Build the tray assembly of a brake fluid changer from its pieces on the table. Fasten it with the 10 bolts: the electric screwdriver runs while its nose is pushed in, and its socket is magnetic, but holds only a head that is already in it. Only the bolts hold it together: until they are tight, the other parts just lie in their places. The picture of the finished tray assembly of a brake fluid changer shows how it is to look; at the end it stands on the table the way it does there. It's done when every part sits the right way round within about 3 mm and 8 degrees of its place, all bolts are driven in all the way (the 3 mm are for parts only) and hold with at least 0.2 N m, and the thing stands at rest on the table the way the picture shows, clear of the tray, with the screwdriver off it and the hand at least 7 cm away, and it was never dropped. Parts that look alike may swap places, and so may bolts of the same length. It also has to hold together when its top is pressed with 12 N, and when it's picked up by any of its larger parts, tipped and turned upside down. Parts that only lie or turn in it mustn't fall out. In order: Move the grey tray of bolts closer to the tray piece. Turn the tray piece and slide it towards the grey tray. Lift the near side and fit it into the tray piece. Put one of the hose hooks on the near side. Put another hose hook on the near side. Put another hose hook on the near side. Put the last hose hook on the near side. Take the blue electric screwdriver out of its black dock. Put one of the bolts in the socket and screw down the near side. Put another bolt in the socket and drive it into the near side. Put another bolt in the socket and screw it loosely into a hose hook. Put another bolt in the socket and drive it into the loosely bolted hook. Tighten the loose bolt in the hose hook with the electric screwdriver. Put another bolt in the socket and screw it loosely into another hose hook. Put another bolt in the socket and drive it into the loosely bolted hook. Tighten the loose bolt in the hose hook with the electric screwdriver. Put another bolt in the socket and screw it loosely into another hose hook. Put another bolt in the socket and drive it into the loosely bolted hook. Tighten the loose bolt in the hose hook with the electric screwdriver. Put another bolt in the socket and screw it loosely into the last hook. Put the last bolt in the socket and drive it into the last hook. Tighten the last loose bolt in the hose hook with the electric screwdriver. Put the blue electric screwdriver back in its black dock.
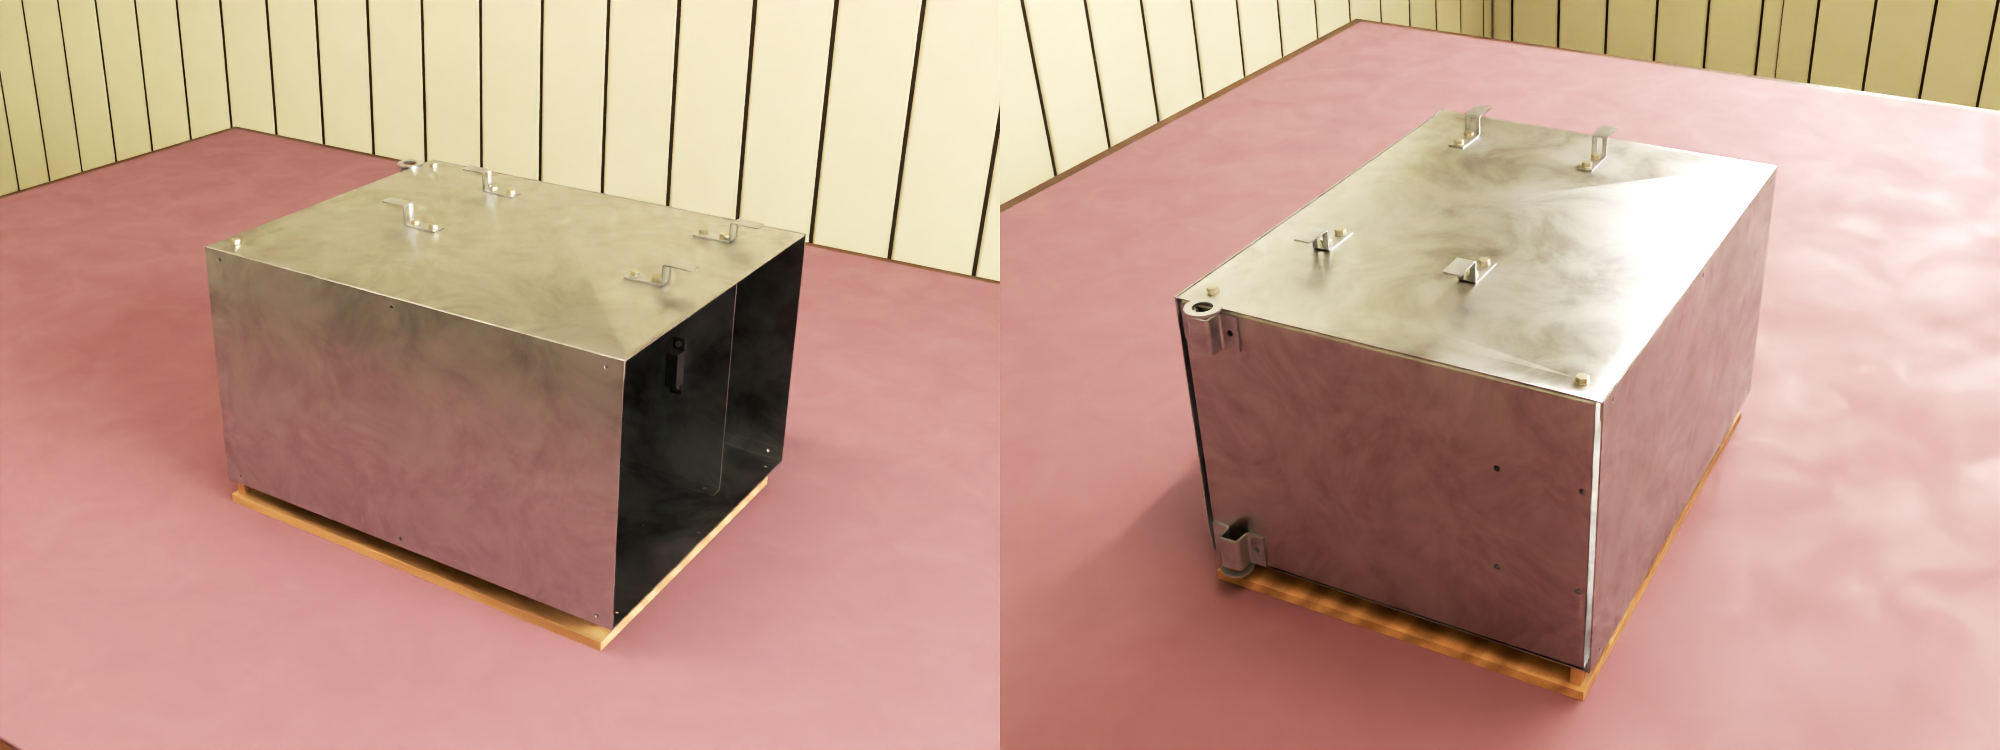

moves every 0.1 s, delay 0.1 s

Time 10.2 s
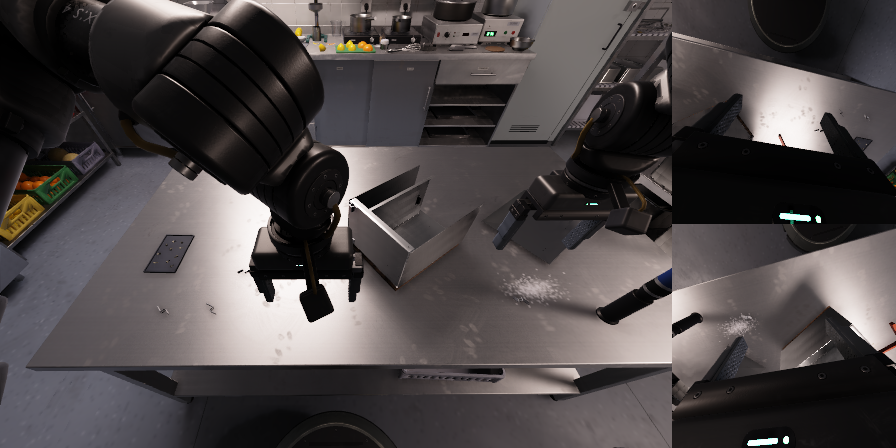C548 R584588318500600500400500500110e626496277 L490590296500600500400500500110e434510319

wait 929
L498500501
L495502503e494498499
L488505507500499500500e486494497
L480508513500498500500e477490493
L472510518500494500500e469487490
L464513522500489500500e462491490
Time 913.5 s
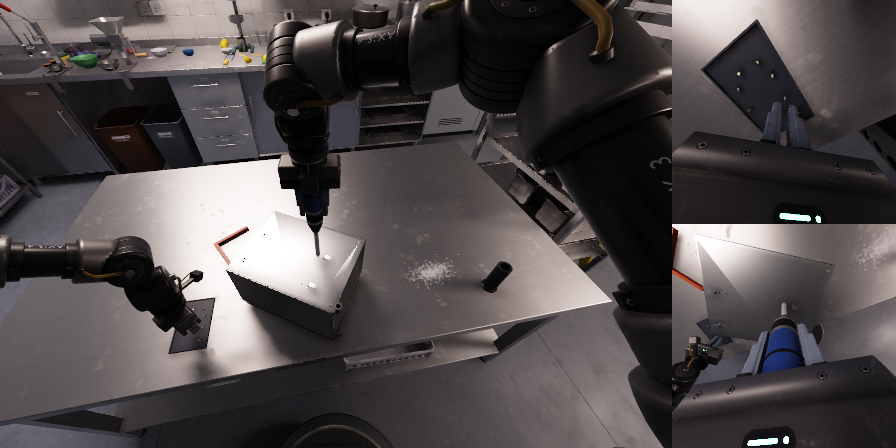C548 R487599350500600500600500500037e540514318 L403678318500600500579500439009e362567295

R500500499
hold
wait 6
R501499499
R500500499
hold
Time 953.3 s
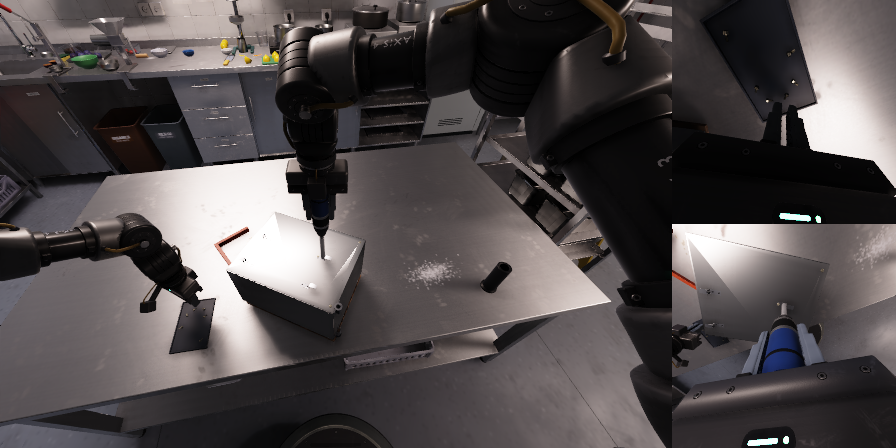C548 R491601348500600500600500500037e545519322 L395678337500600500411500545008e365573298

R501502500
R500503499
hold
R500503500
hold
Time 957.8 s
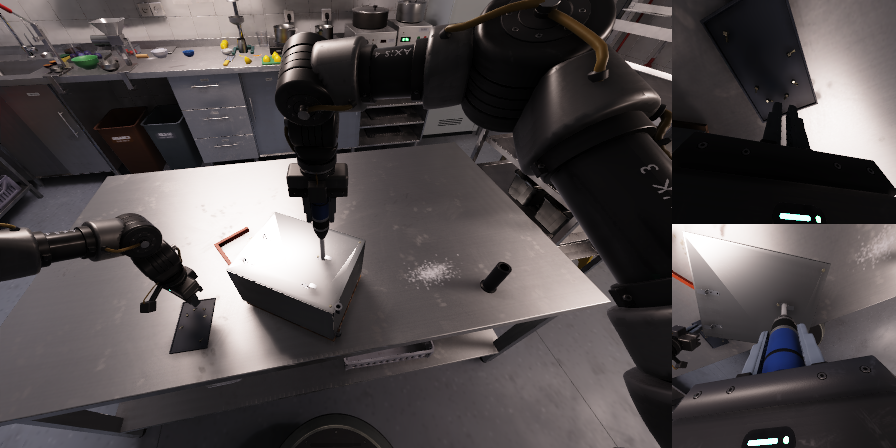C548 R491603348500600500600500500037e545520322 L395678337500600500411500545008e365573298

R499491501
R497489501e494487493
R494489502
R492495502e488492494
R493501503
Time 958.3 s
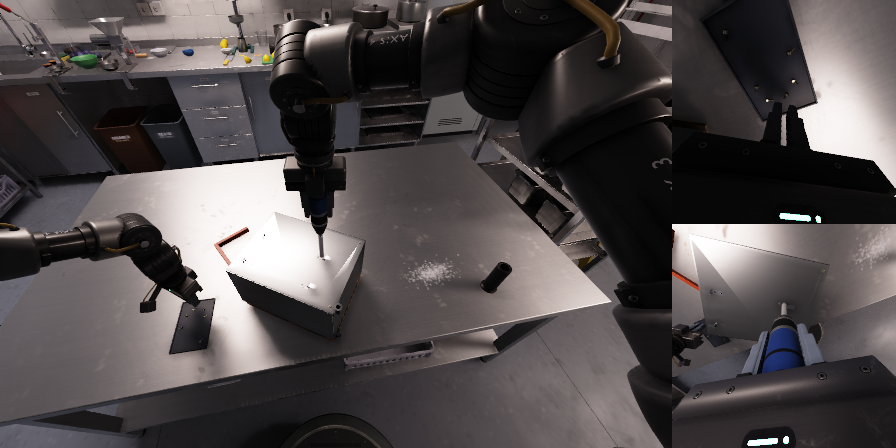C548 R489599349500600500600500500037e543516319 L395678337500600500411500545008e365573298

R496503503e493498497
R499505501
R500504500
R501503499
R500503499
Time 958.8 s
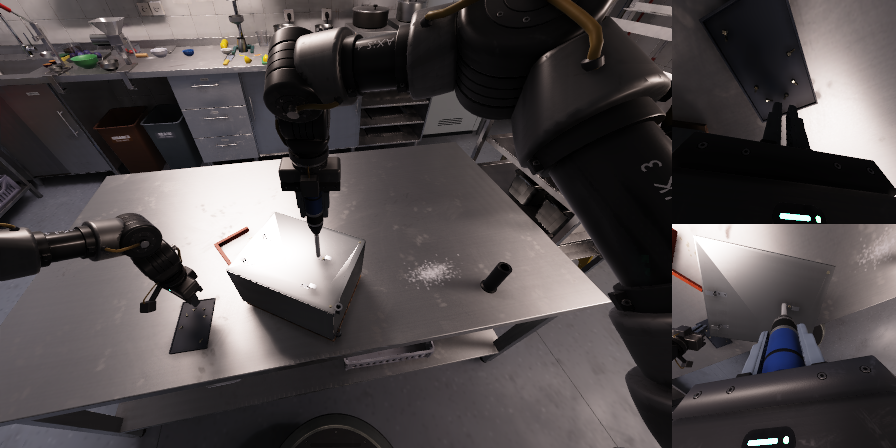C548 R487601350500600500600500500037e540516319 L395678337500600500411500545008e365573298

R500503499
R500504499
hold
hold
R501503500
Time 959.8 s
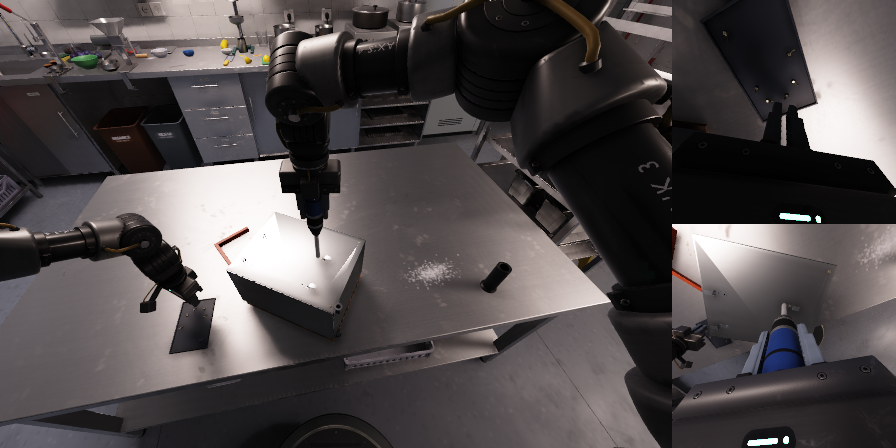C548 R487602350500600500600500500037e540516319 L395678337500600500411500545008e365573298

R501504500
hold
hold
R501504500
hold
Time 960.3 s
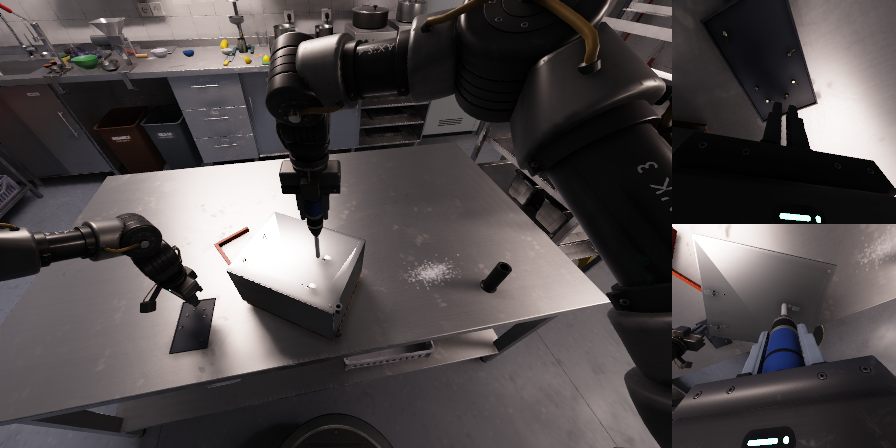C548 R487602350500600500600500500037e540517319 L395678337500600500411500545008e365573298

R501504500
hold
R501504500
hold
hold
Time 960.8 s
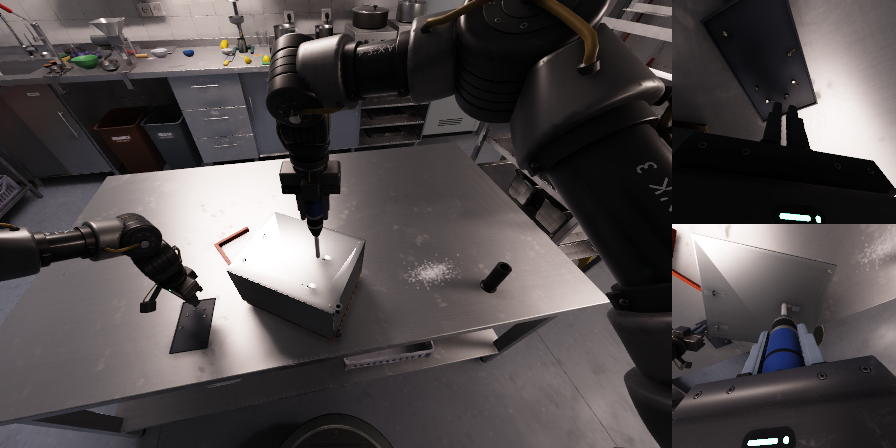C548 R487602350500600500600500500037e540517319 L395678337500600500411500545008e365573298

hold
hold
hold
hold
hold
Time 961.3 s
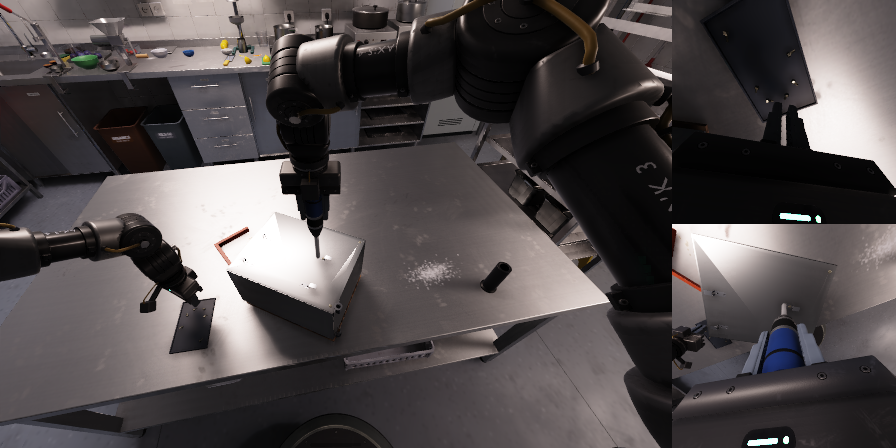C548 R487602350500600500600500500037e540517319 L395678337500600500411500545008e365573298

hold
hold
hold
hold
hold
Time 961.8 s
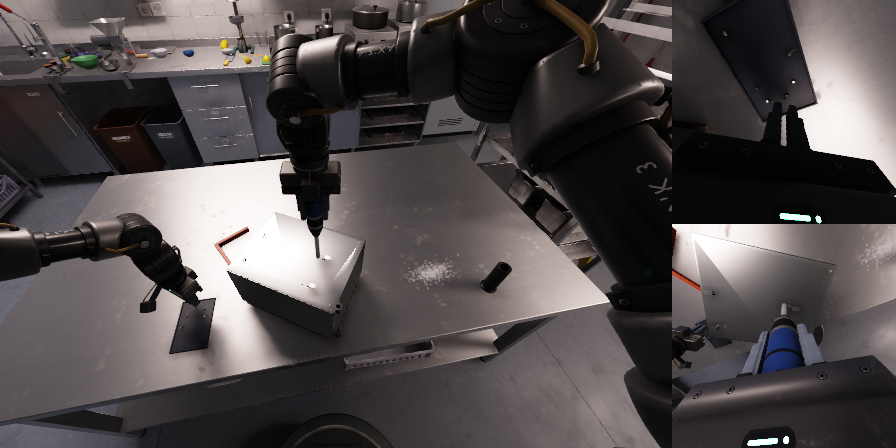C548 R487602350500600500600500500037e540517320 L395678337500600500411500545008e365573298

hold
hold
hold
hold
hold
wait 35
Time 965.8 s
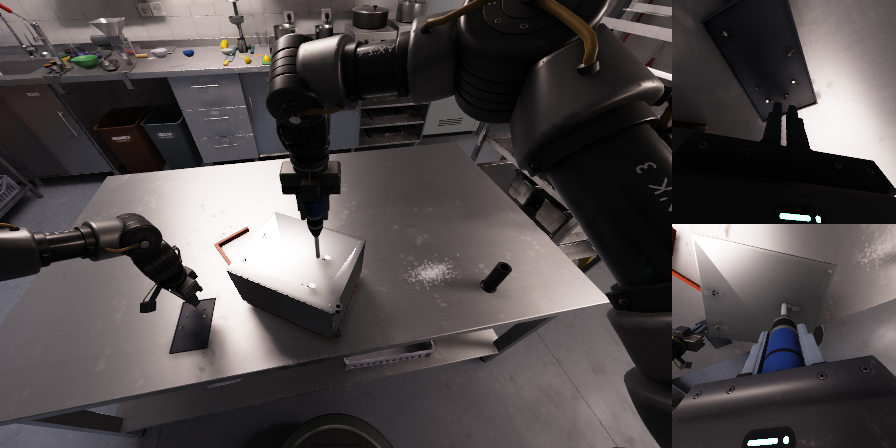C548 R487602350500600500600500500037e540517320 L395678337500600500411500545008e365573298

hold
hold
hold
hold
hold
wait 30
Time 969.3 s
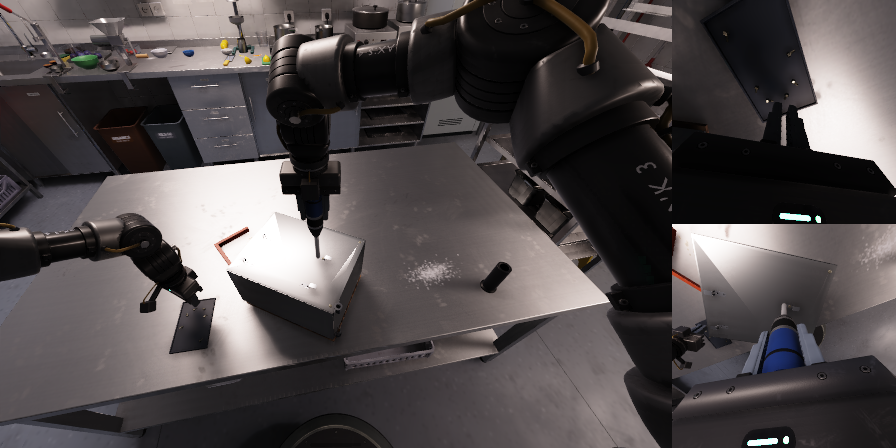C548 R487602350500600500600500500037e540517320 L395678337500600500411500545008e365573298

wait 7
L500499500500501500504
L500496500
L500495500500502500500
L501496500500504500500
L501498500500506500500
L501500500500506500500
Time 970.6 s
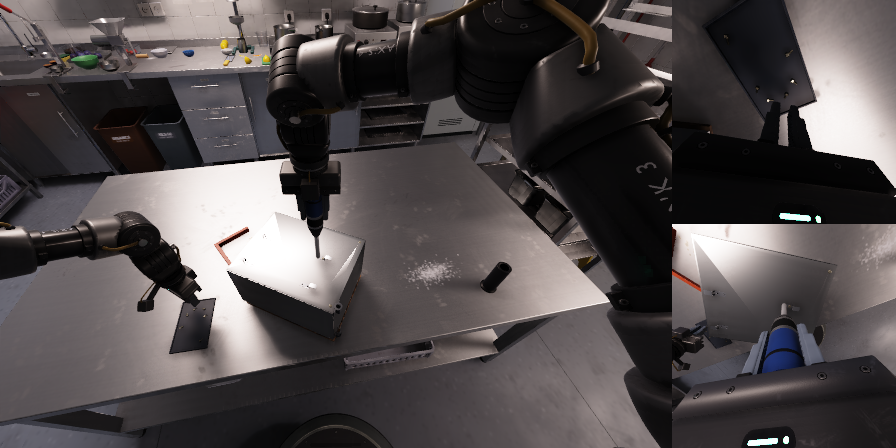C548 R487602350500600500600500500037e540517320 L396677336500600500414500550012e365572298

L500502500500505500500
L500504500500504500500
L500504500
L501503500
hold
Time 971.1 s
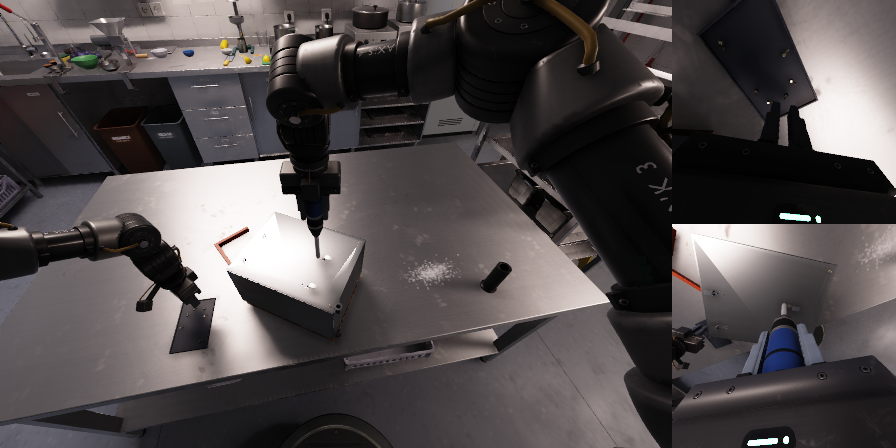C548 R487602350500600500600500500037e540517320 L396678336500600500416500555012e365572298

hold
hold
hold
hold
hold
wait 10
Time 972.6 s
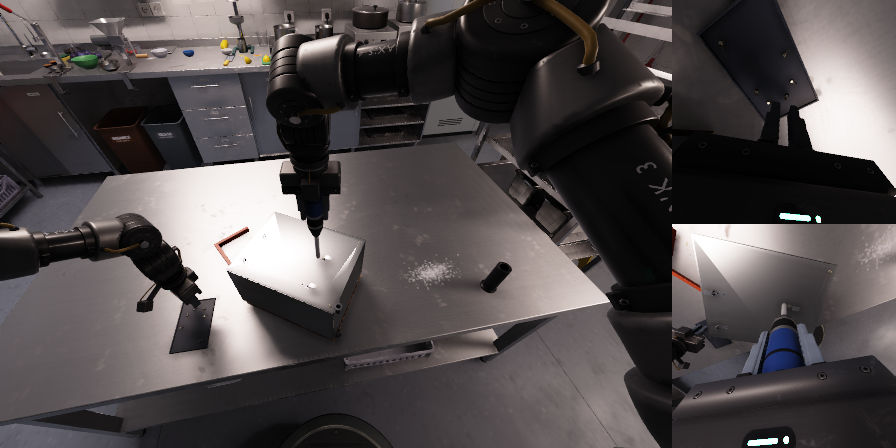C548 R487602350500600500600500500037e540517320 L396678336500600500416500555012e365572298

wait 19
L500501500
R500498500 L499503499
R501492500 L498505497
R501484500 L497508496500499500500
R501475500 L496510494500498500500
R500475499 L497510495
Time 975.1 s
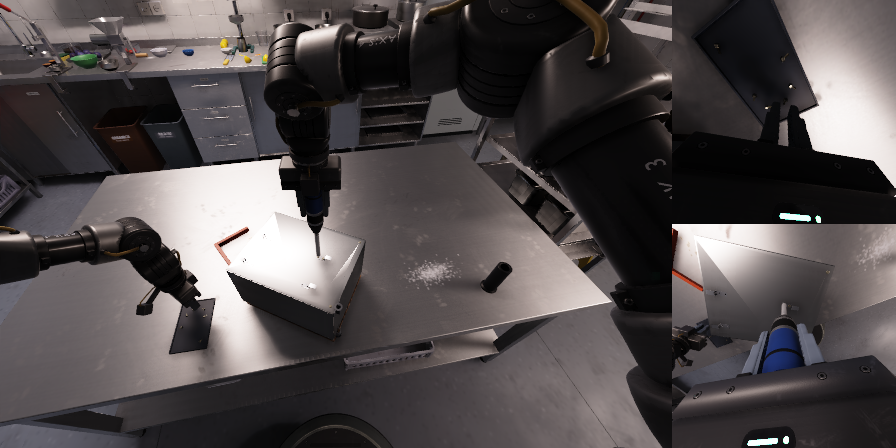C548 R488598350500600500600500500037e540515318 L395681335500600499416501554012e365573297

R500481498 L498509496
R500489499 L500507498
L501505500
hold
hold
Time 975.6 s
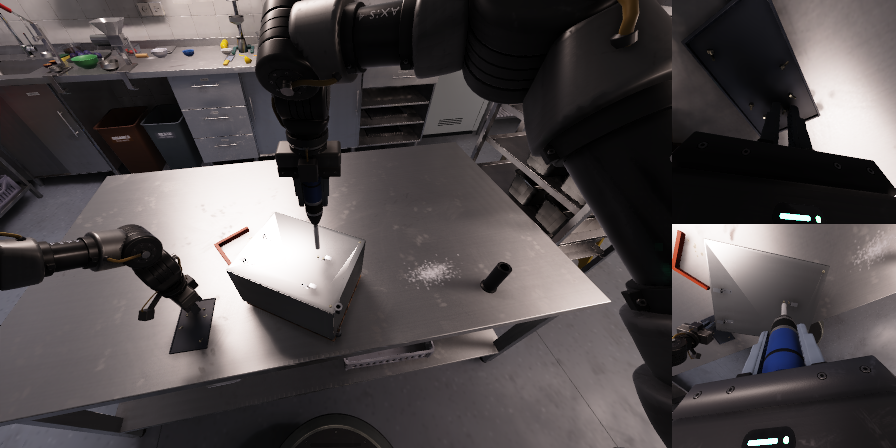C548 R488592350500600500600500500037e540511316 L394685334500600500415500553012e365576296

L500500499500500500496
hold
hold
L500500500
hold
hold
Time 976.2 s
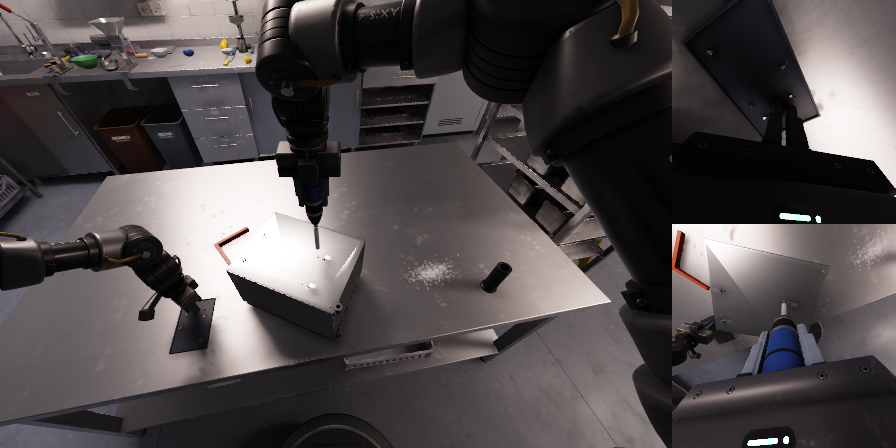C548 R487592350500600500600500500037e539511316 L394685334500600499415501553007e365576296

L500500500500500500495
hold
hold
hold
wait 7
L500497500
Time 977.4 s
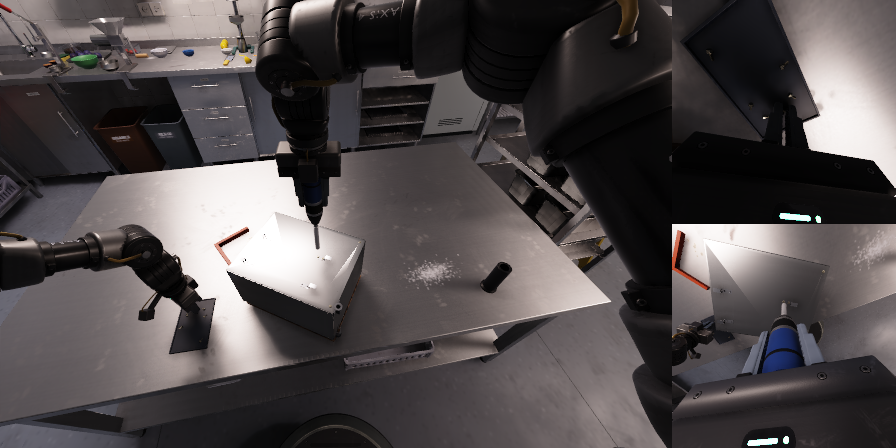C548 R488592350500600500600500500037e540511316 L394685334500600499415500553006e365576297

L500494499
L501492494
L502492487
L502495480500501500500
L502499477500502500500
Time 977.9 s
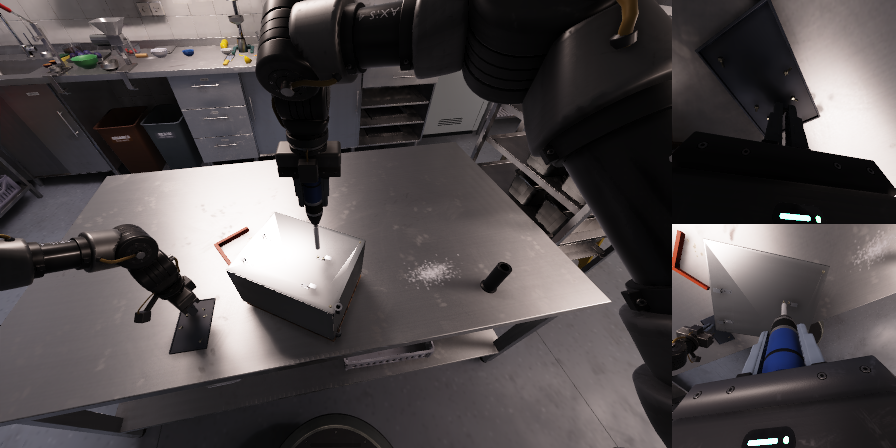C548 R487592350500600500600500500037e539511316 L394682331500600500415500553006e363575295

L502504482
L501506490e499501498
L501507497
L501505500500500500514
L501503500500500500506
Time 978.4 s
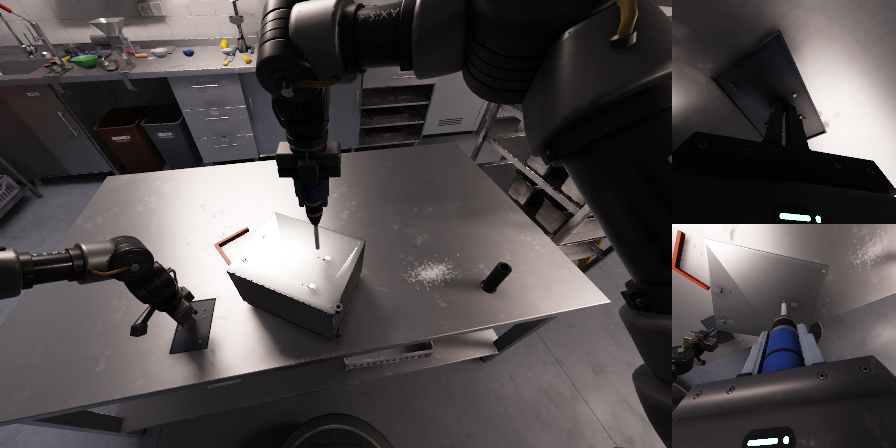C548 R487593350500600500600500500037e540511316 L395685325500600499416501555006e361575292

L500501499
hold
hold
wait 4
L500498500
L500495500
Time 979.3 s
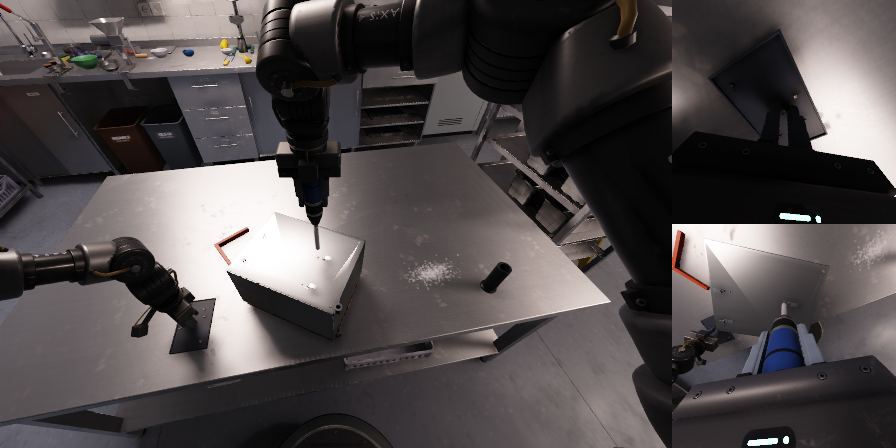C548 R488593350500600500600500500037e540511316 L395685325500600499416501555012e361576292

L501490501
L503486503
L504486505
L504489506
L503494504
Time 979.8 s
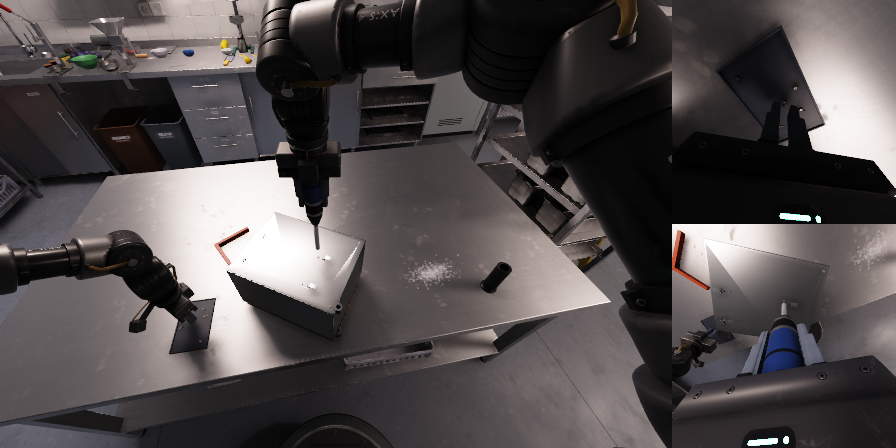C548 R488593350500600500600500500037e540511316 L396680326500600500416500555012e361573292

L502497502
hold
hold
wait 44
L500501499
L500504499
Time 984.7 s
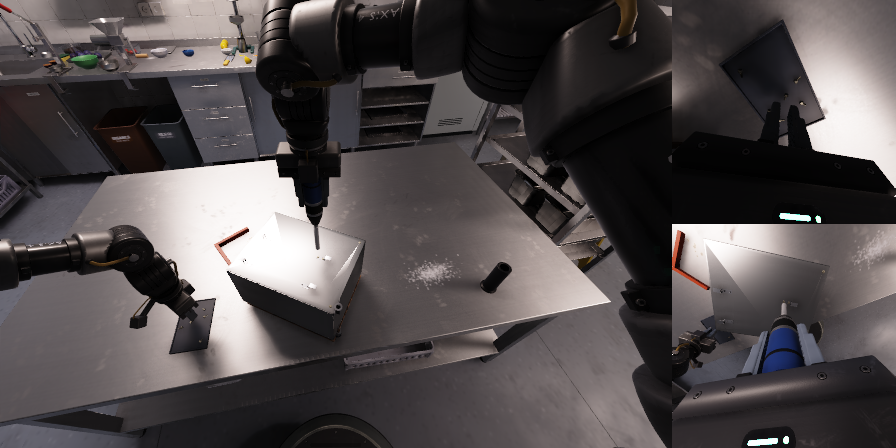C548 R488593350500600500600500500037e540511316 L397679327500600499416501555012e361573293

L500508500
L500512500501501500500
L500512500
L500510499
L501506500500500500500
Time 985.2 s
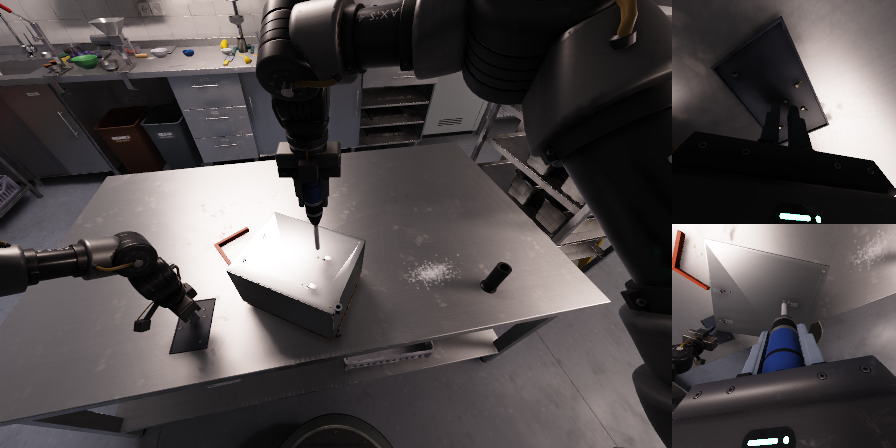C548 R488593350500600500600500500037e540511316 L397684327500600500417500555012e362576293

L500505499
hold
hold
L500500500500500500494
hold
hold
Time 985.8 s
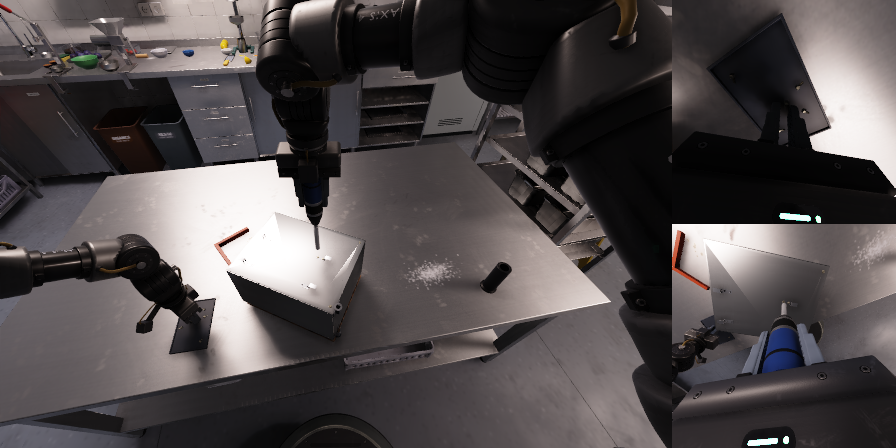C548 R487593350500600500600500500037e540511316 L397685327500600500417500555009e363576293

hold
hold
hold
L501500499500500500495
hold
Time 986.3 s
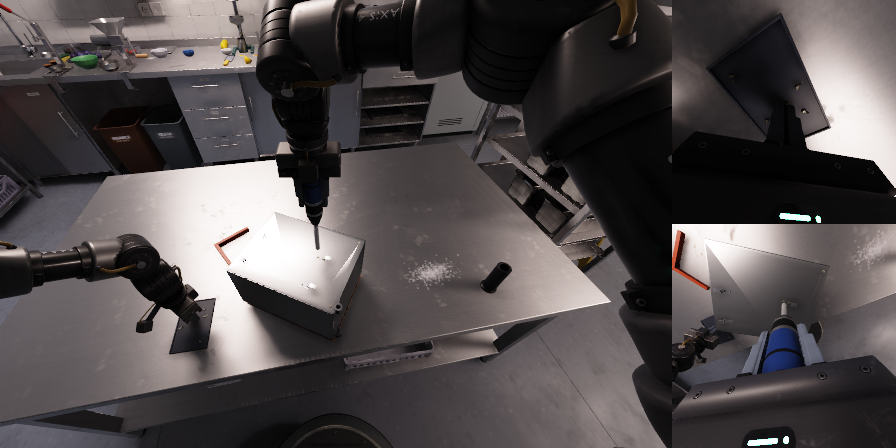C548 R487593350500600500600500500037e540511316 L397685327500600500417500555002e363576293

hold
hold
hold
hold
hold
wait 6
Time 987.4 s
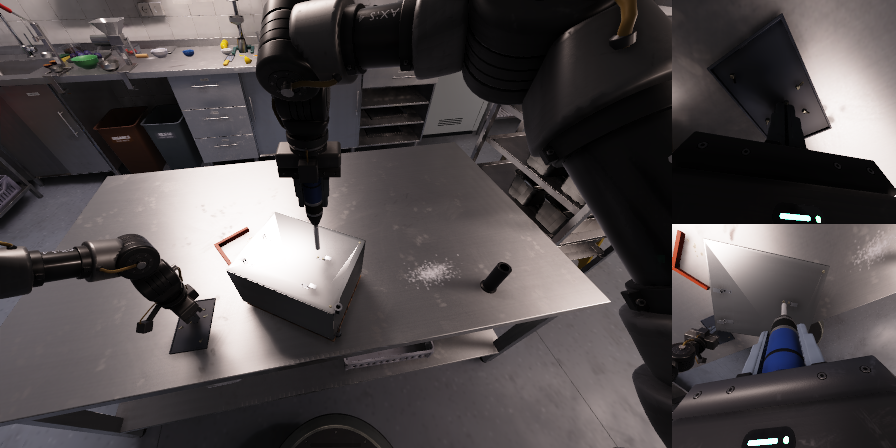C548 R488593350500600500600500500037e540511316 L397685327500600500417500555002e363576293

hold
L500499500
R501498500 L500495500
R501497500 L501489500500501500500
R502495500 L504479501501504499500
R503494499500500501500 L507469501501508498500e493480498
R504493499500500502500 L509459502502516497500
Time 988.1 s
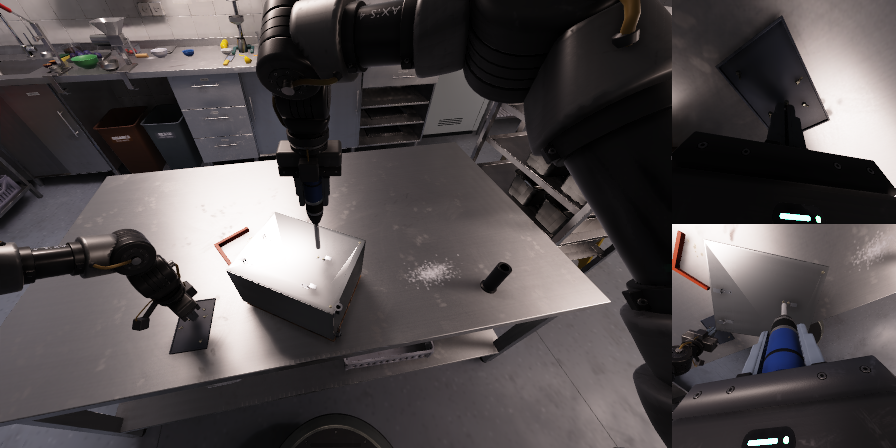C548 R488591350500600500600500500037e540510316 L398677327502600501420501560002e361572292

R505492499500500503500 L513455503503524496500
R506491500500500504500 L517455505505531496500
R507490500500500504500 L520457506506537495500
R509489500500500505500 L522460507508540495500
R510488500500500506500 L523463507509541495500e496480496
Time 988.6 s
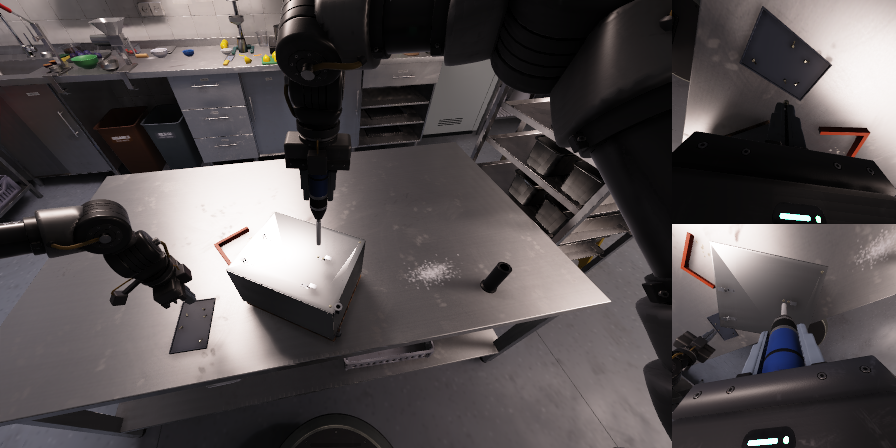C548 R491588350495600500600505500037e546509317 L405657330510599506457499590002e357562290

R510487500500500507500 L525465507511542496500
R512487500500500508500 L526468507512542497500
R513488500500500509500 L526471507513542497500
R513488501500500510500 L526472508514542497500
R512489501500500510500 L526473508515541498500
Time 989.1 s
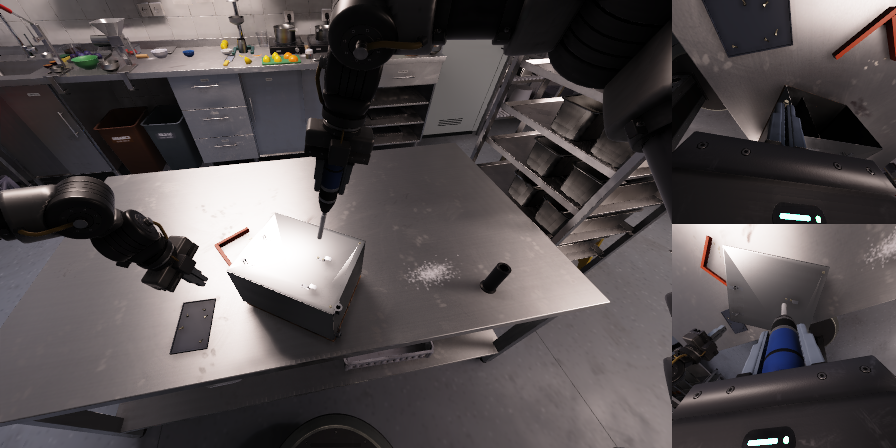C548 R497583350479598500598521500037e566508318 L419640334525596514535477591002e356554288

R513489501500500510500 L527475508517541499500e502490502
R514490500500500510500 L528476508518541500500
R514491500500500510500 L530477508519540500500
R514493500500500509500 L530478508520539501500
R513493501500500508500 L531478509522539501500
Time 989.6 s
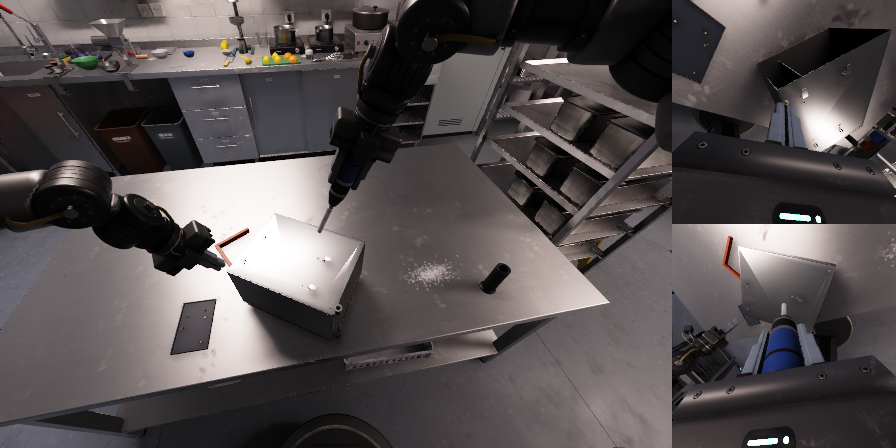C548 R503579351463593501593537500037e584512318 L433629338538590521582456537002e357551290

R512495500500500507500 L531480510523538502500e506495507
R510497500500500507500e522508494 L532481509524537503500
R509498500499500506500 L533482509525537504500
R509497501500500505500 L535481510526536504500
R507501500500500503500 L537484510526535504500
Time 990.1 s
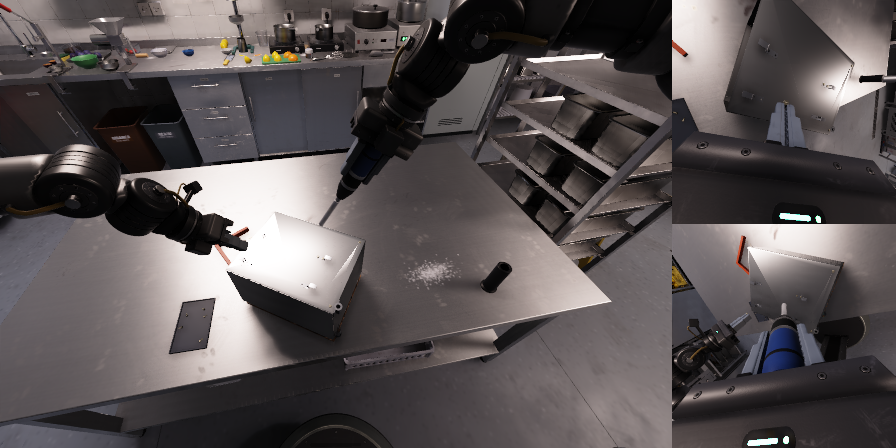C548 R509577351453588500588547500037e595515316 L450618343550582529584462461002e361548296

R505501500500500503500 L539484511527534504500
R503501500 L541487512528532505500
R502501500 L544490512528530506500
R501501499 L546495512526527505500
R501501499500500501500 L545501511523523505500e527508524
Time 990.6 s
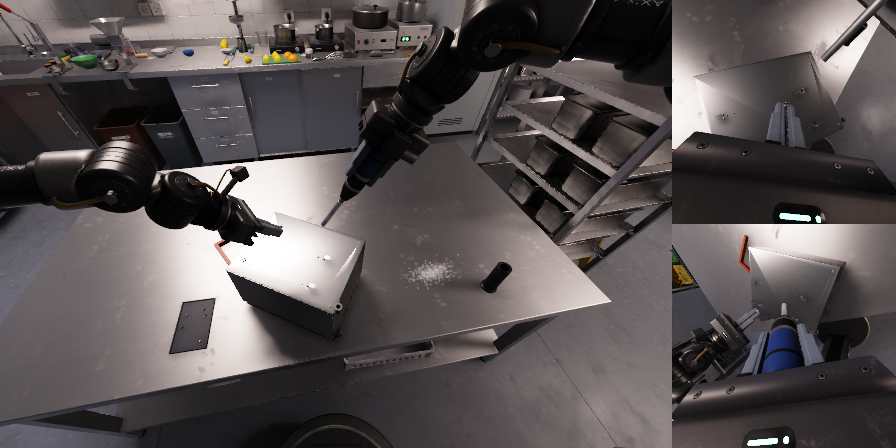C548 R510578351451587500587549500037e597517316 L471612349561572534549500413002e371550306

L539508510518517503500
R500499500 L531512507512511502500
L521513504506505501500
L513511502
R499499499 L507507500
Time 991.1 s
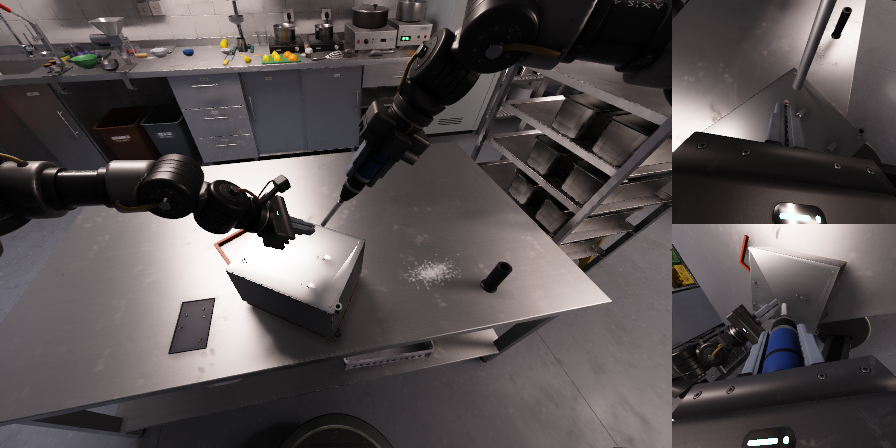C548 R510578351450587500587550500037e598517316 L486617352565567536533518407002e381555314

L504504499500500500500
hold
hold
L500500500
hold
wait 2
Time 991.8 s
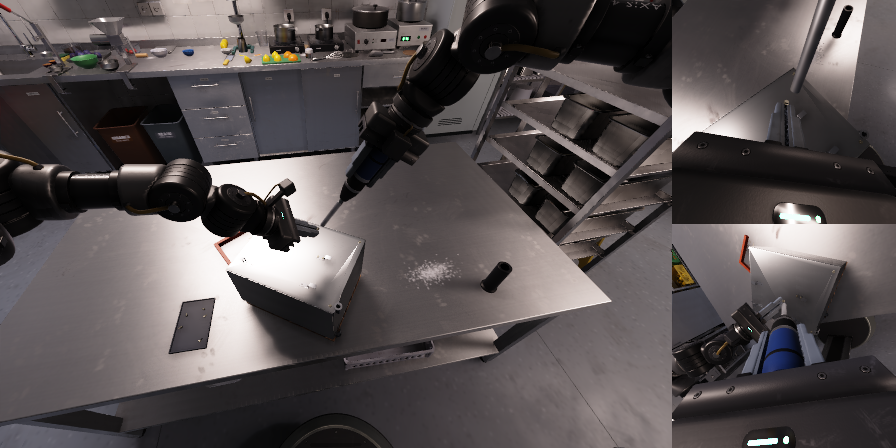C548 R510578351450587500587550500037e598517316 L487618353565567536533518407002e382556314

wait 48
R500499500
R499501501
R498503502
R497505503
R496506502
R496506501
R496505500 L500499499
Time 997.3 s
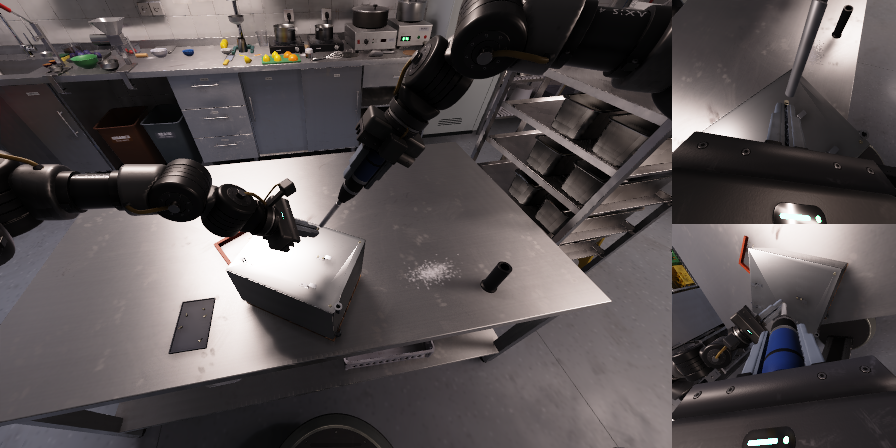C548 R508581353450587500587550500037e596519317 L487618352565567536533518407002e382556314

R496505499
R497505499
R497505499
R497505499
R497505499
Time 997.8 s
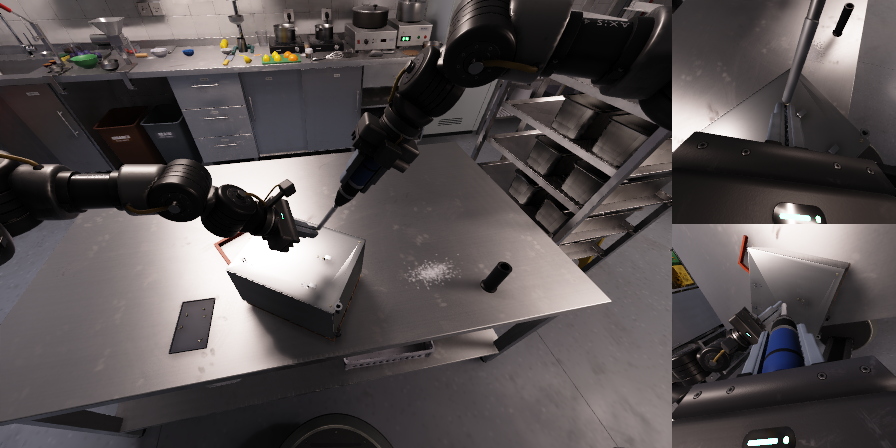C548 R507583353450587500587550500037e595520318 L486619352564568536533518407002e382556314

R497504499
hold
hold
hold
hold
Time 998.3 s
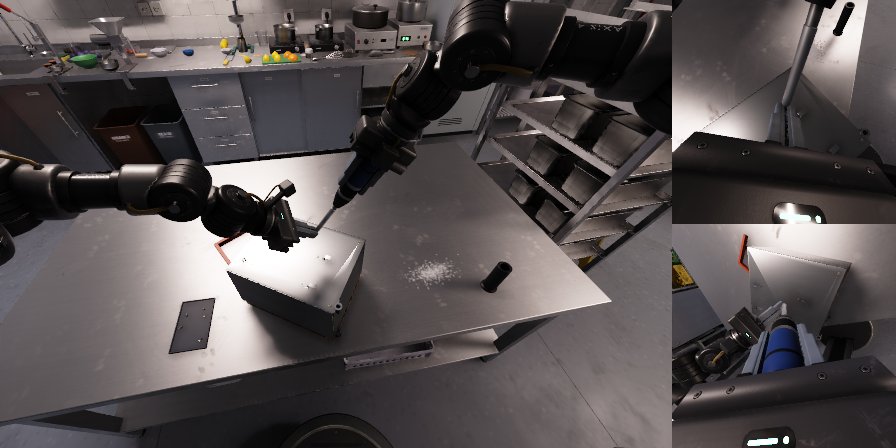C548 R506584353450587500587550500037e595521319 L486619352564568536533518407002e382556314

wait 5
L502497500501501499515
L502497500501501499510
R499501499
R499499499
R501496499 L500499499
R503495499
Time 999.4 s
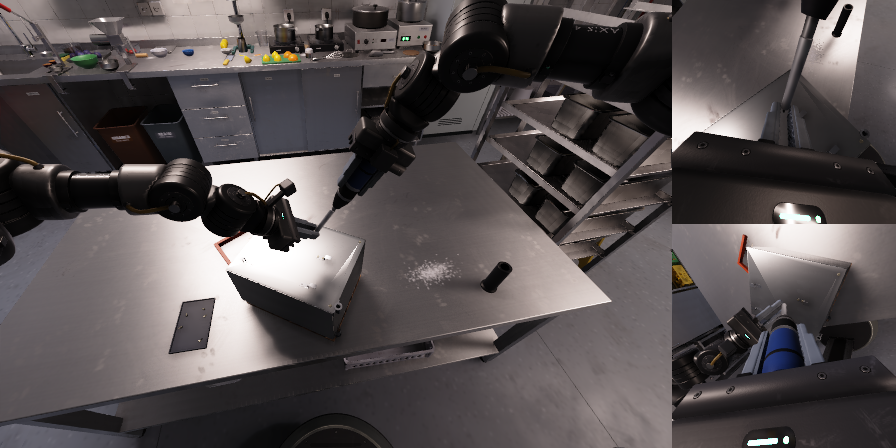C548 R506584353450587500587550500037e595521319 L487618352565567536532519407012e382556314

R503495499
hold
R501497500
hold
hold
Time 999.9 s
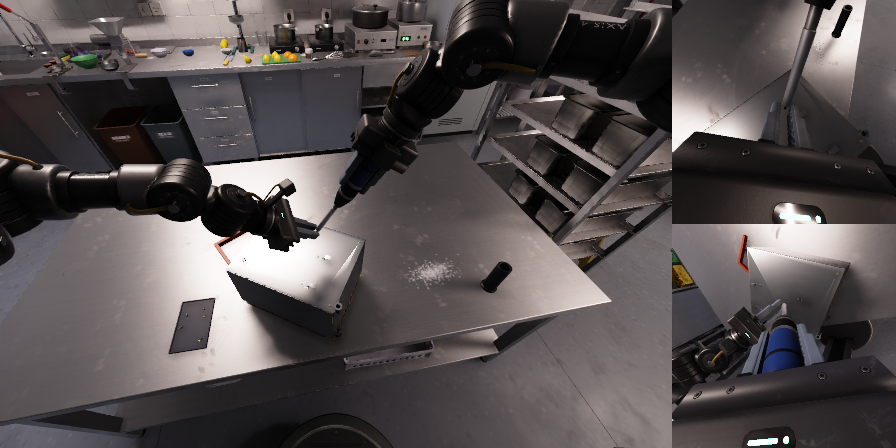C548 R507583353450587500587550500037e595520318 L487618352565567536532519407012e382556314

R501497499 L499501499
R502494499 L497503499
R500491496500500499500 L489505498
R497489493500500498500 L478506496
R487491485500500495500 L465502494500501502500e474495481
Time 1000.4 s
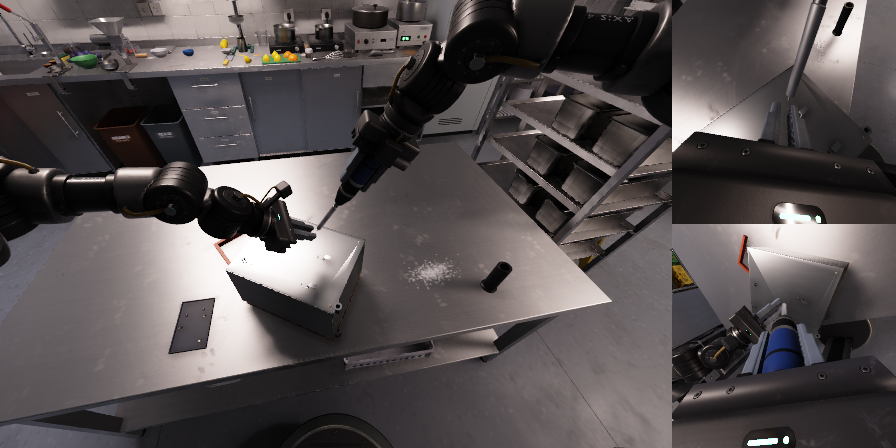C548 R507581352451587500587549500037e595519318 L484619352565567536532519407012e380557313

R477495478500500491500 L454497492500502504500
R468501473501499486500 L448492490500503506500
R465507471500499481500e434474502 L446491489499504509500
R463511471500500479500 L446490490499506511500
R465513472500500479500 L446491490499507513500
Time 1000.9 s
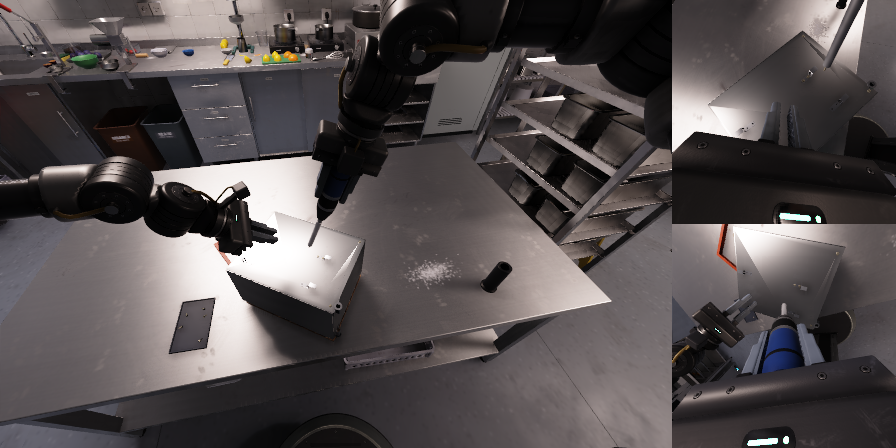C548 R494582340472596500596528501037e577511319 L460617348559574533525522406012e366552301

R469516474500500481500 L445496489499508514500
R472516478501500484500 L445499489499508515503
R479515484501500490500 L446504489498509515500e488486481
R486512489500500494500 L447510489497510516500
R494508494 L449519489497510516500
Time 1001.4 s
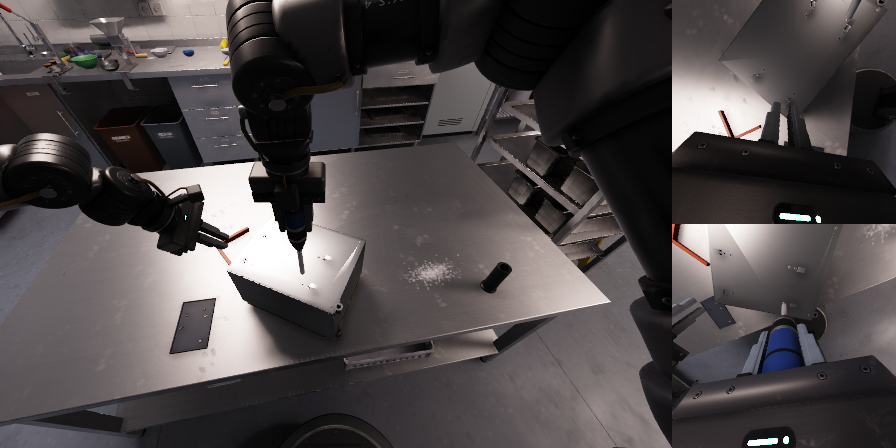C548 R480591330499600501600501501037e542507315 L433617343544586524506524403012e357545289

R499504498 L452526490497510516503
L456534491496511516503
R500500499 L461540491496511515495
L467545492496511515500e508508513
L472548493496510514500
